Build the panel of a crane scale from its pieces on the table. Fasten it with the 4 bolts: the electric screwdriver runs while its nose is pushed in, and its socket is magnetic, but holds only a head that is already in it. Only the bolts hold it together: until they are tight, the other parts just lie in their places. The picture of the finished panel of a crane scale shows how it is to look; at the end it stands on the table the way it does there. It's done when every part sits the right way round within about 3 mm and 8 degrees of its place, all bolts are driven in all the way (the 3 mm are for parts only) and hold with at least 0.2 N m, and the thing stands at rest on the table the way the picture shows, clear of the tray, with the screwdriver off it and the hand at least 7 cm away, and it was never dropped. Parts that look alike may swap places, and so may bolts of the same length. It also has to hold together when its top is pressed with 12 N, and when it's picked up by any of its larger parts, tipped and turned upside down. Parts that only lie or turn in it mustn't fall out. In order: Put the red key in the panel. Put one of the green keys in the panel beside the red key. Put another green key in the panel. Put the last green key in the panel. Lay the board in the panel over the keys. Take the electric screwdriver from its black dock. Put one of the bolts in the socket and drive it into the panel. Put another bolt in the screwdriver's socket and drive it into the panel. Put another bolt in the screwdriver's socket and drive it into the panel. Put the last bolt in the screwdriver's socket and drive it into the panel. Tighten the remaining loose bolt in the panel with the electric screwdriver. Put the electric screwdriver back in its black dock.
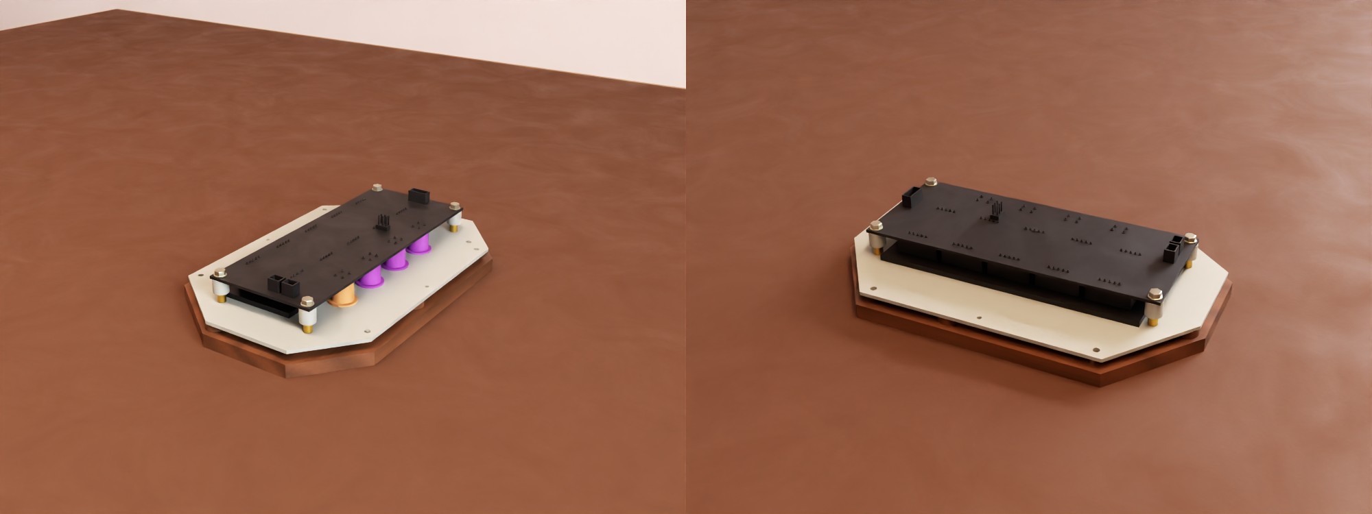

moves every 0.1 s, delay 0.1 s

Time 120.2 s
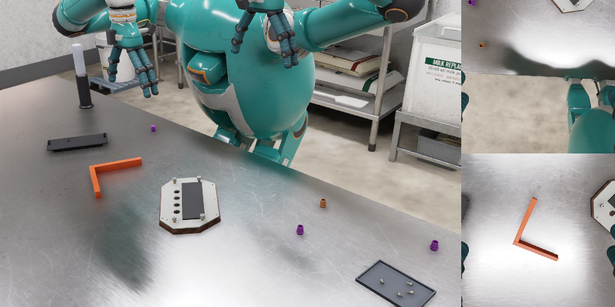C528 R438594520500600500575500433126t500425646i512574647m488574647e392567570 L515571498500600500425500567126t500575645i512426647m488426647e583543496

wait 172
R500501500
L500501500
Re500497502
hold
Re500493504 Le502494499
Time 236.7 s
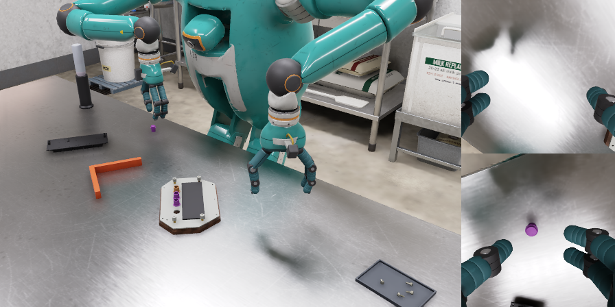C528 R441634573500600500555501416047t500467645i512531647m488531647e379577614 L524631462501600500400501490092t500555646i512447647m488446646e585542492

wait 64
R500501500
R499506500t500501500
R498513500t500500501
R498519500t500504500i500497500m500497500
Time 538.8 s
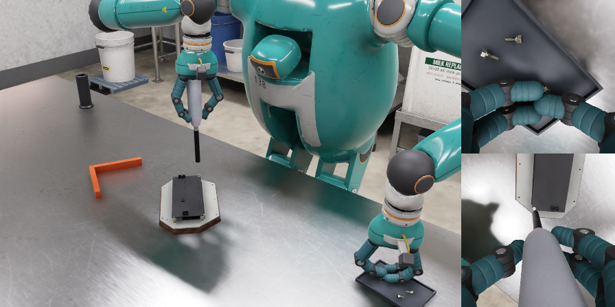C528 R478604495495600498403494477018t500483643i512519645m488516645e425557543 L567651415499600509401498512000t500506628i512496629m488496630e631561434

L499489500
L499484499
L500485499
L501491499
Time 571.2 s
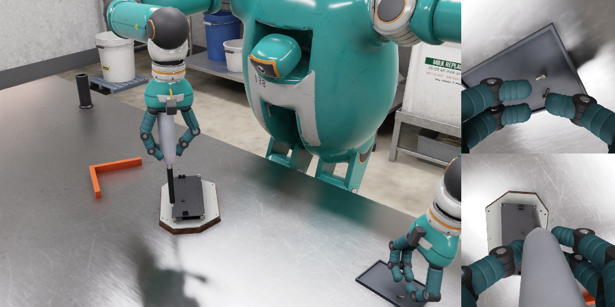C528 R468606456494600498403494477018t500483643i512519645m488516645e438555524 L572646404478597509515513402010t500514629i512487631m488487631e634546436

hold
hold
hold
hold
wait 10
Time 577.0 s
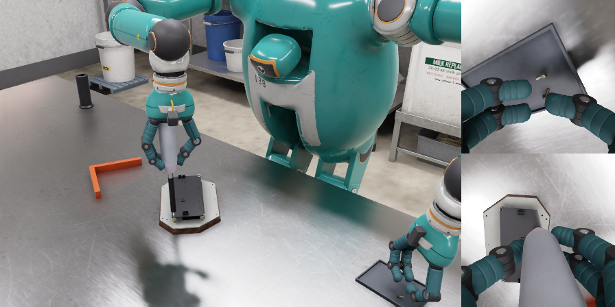C528 R468611455494600498403494477018t500483643i512519645m488516645e439558523 L572646404478597509515513402010t500514629i512487631m488487631e634546436

R499502501
R500502501
R501502501
R501502500
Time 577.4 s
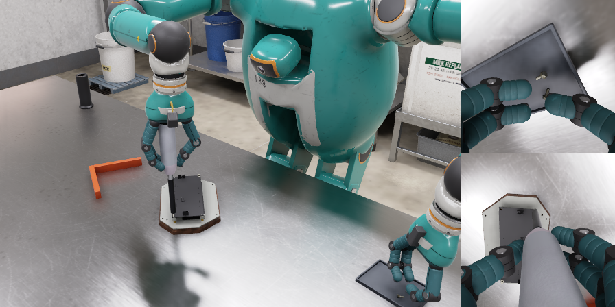C528 R468612455494600498403494478018t500483643i512519645m488516645e439558524 L572646404478597509515513402010t500514629i512487631m488487631e634546436

R501502500e500498499
R500503500
R500502500
R500499500 L500500500
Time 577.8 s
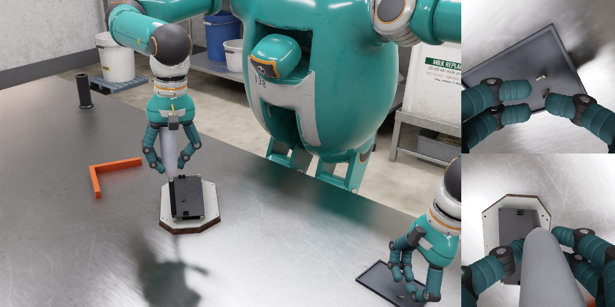C528 R468613455494600498403494477018t500483643i512519645m488516645e439558524 L572646404478597509515513402010t500514629i512487631m488487631e634546436

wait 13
R499500500
hold
hold
hold
R500500500
hold
R501500500
hold
R500499500
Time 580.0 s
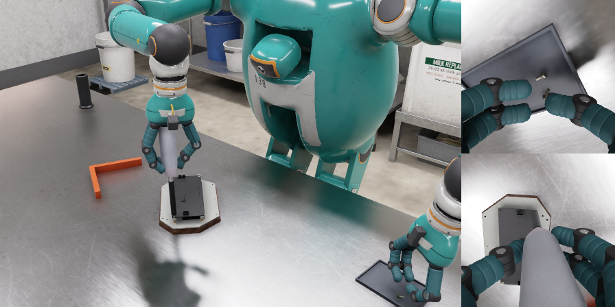C528 R468613455494600498403494478018t500483643i512519645m488516645e439558524 L572646404478597509515513402010t500514629i512487631m488487631e634546436

R499499501
hold
hold
R500499499
hold
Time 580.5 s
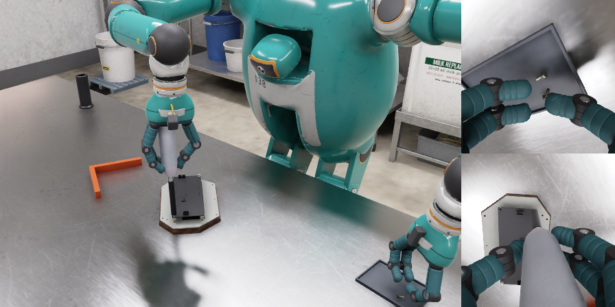C528 R468613455494600498403494478018t500483643i512519645m488516645e439558524 L572646404478597509515513402010t500514629i512487631m488487631e634546436

R501499499
hold
R500500500
hold
R500500501
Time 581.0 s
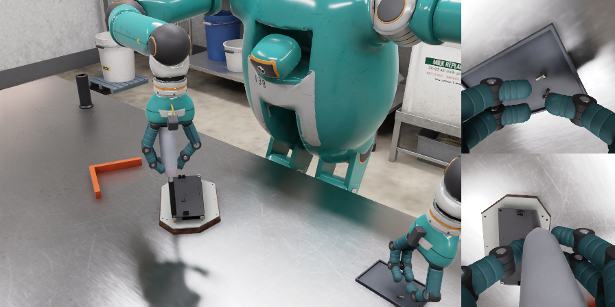C528 R468613455494600498403494477018t500483643i512519645m488516645e439558524 L572646404478597509515513402010t500514629i512487631m488487631e634546436

hold
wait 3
Re511540499
hold
R499502501501501500500
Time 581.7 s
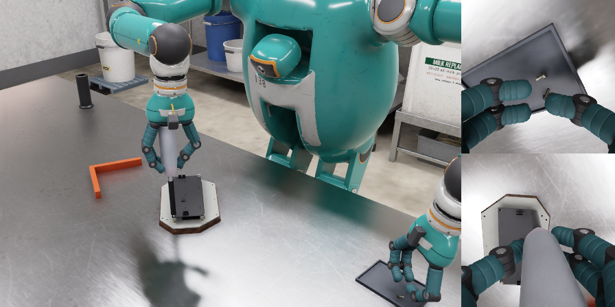C528 R468613455495600498403494477018t500483643i512519645m488516645e441568524 L572646404478597509515513402010t500514629i512487631m488487631e634547436

hold
hold
hold
hold
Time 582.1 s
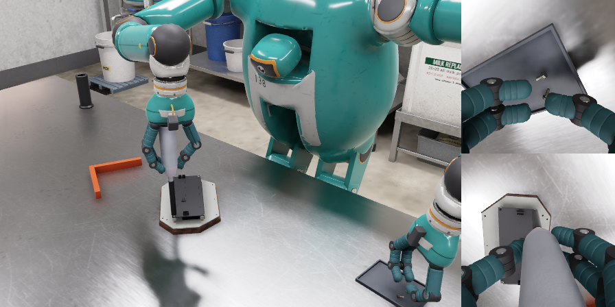C528 R468613455494600498403494478018t500483643i512519645m488516645e442568523 L572646404478597509515513402010t500514629i512487631m488487631e634547436

hold
hold
hold
hold
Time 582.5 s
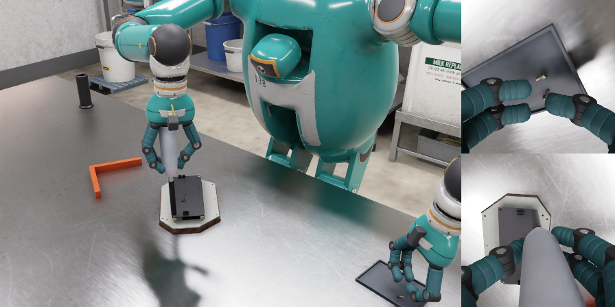C528 R468613455494600498403494478018t500483643i512519645m488516645e442568523 L572646404478597509515513402010t500514629i512487631m488487631e634547436

hold
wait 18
R500503500
R500504500
R500505500
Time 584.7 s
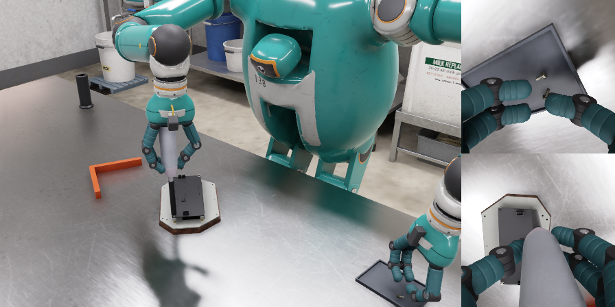C528 R468613455494600498403494478018t500483643i512519645m488516645e442568524 L572646404478597509515513402010t500514629i512487631m488487631e634546436

hold
hold
hold
R499504500
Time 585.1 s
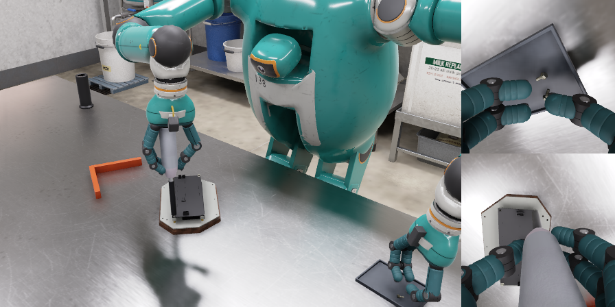C528 R468614455494600498403494478018t500483643i512519645m488516645e442568524 L572646404478597509515513402010t500514629i512487631m488487631e634547436

hold
hold
hold
hold
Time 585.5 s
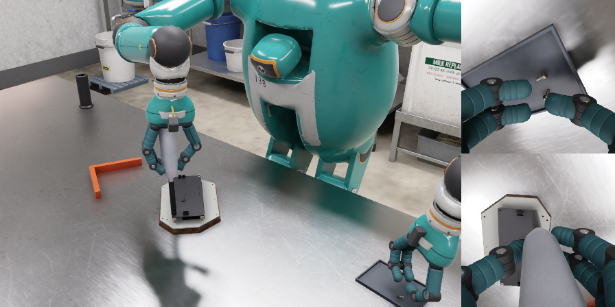C528 R468614455494600498403494477018t500483643i512519645m488516645e442569524 L572646404478597509515513402010t500514629i512487631m488487631e634547436

hold
R500504501
hold
hold
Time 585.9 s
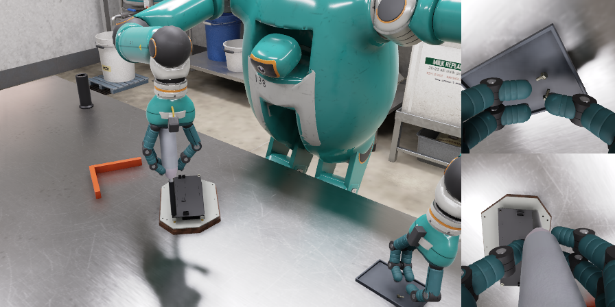C528 R468614455494600498403494477018t500483643i512519645m488516645e442569524 L572646404478597509515513402010t500514629i512487631m488487631e634547436

hold
R499504500
hold
hold
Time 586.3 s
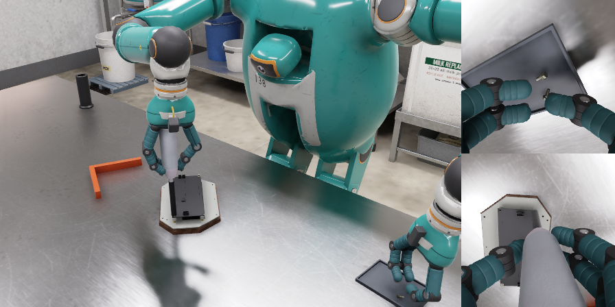C528 R468614455494600498403494477018t500483643i512519645m488516645e442569524 L572646404478597509515513402010t500514629i512487631m488487631e634547436

hold
hold
hold
R500504500
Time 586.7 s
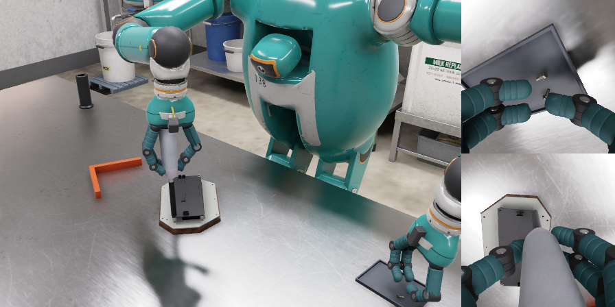C528 R468614455494600498403494477018t500483643i512519645m488516645e442569524 L572646404478597509515513402010t500514629i512487631m488487631e634547436

hold
hold
R499504501
hold
